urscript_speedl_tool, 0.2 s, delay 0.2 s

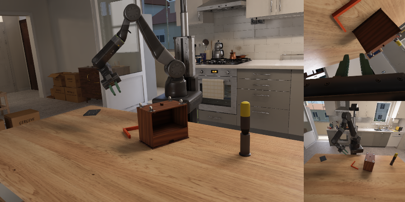R -227 278 1472, 39 59 -71, 89 -43 13, 24. Base. Camera 503, -2 23 97, 100 7 0

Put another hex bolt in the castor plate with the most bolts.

speedl(in_tool([0.039, -0.044, -0.062, 0.13, -0.29, 0.63]), a=5)
rq_move(199)
set_base([0.000, 0.000, 0.00])
